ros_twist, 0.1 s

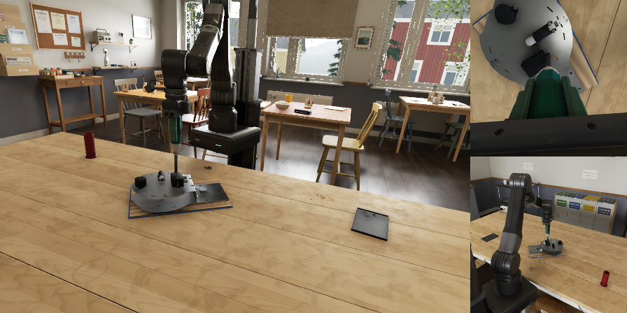R 574 181 971, 0 -2 -100, -91 -41 1, 31. Base. Camera 1214 813 1227, -80 -50 -34, -55 84 5

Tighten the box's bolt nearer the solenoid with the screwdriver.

twist: {linear: {x: 0.000, y: 0.000, z: -0.016}, angular: {x: 0.00, y: 0.00, z: 0.00}}
gripper: {position: 0.021}
cmd_vel: {linear: {x: 0.000, y: 0.000}, angular: {z: 0.00}}
